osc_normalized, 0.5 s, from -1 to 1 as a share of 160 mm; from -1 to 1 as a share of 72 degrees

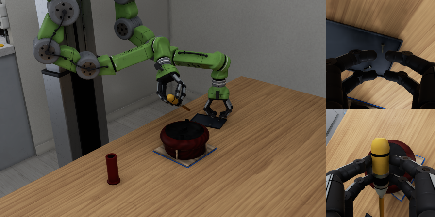R 465 -45 199, 58 -51 -63, -81 -36 -46, 22, tips 18 -19 145, 18 19 145, -18 19 145, -18 -19 145. L 541 196 28, 3 -8 -100, 95 32 0, 11, tips 18 14 130, 18 -14 130, -18 -13 130, -18 13 130. Base. Camera 1258 -1321 883, -50 75 -43, 84 54 -4

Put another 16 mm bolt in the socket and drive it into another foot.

[-0.166, 0.054, -0.239, 0.213, 0.059, -0.159, 0.89, 0.000, 0.000, 0.000, 0.000, 0.000, 0.000, 0.000, 0.000, 0.000, 0.000, 0.000, 0.000, 0.000, 0.000, 0.000, 0.000, 0.000, 0.000, 0.82, 0.000, 0.000, 0.000, 0.000, 0.000, 0.000, 0.000, 0.000, 0.000, 0.000, 0.000, 0.000, 0.000, 0.000, 0.000]
